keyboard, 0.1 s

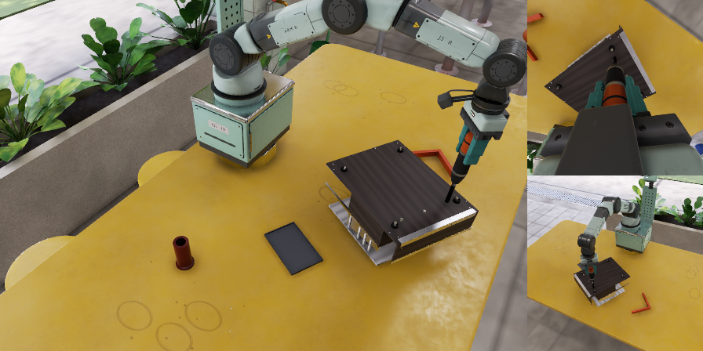R 462 611 732, 0 100 -1, 4 -1 -100, 34. Camera 911, 0 68 73, 100 0 0

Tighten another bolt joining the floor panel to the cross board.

> x34
